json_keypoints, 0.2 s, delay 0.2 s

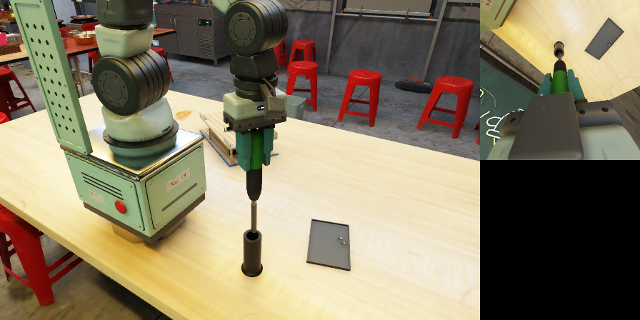R 2 -319 282, 0 0 -100, 85 -53 0, 30. Camera -430 -567 579, 72 46 -51, 54 -84 -1
{"arm": {"points": [1.9, -318.7, 402.0, -19.4, -305.7, 282.0, 23.3, -332.2, 282.1]}}

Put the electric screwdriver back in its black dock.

{"arm": {"points": [2.0, -318.9, 390.1, -6.5, -313.8, 270.1, 10.5, -324.4, 270.1]}}
